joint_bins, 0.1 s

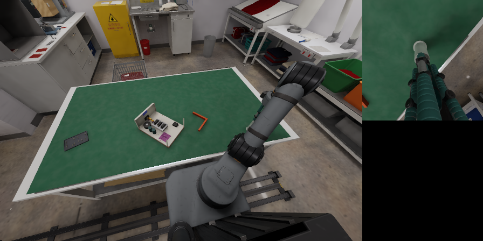R joints 57 -3 34 92 -17 62 -56, 377 -456 133, 0 0 -100, -26 -96 0, 30. Torso joints 704. Base. Camera 12 153 769, 58 -13 -80, -22 -98 0

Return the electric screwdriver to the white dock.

128 128 128 129 129 127 128 115 128 128 128 128
